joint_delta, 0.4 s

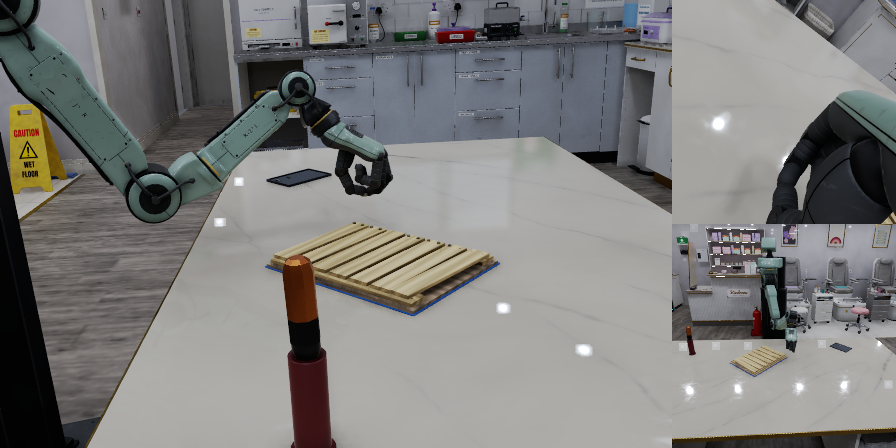R joints -34 23 102 -17 -91 23, 617 306 57, 2 0 -100, 100 9 2, 0, tips 23 49 129, 25 64 131, 8 53 80, -13 50 71. Torso joints 521. Base. Camera 870 -999 445, -23 92 -32, 97 22 -5

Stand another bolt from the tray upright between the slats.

R570510481464494515500t500502500i501498498r500500500 B500500500
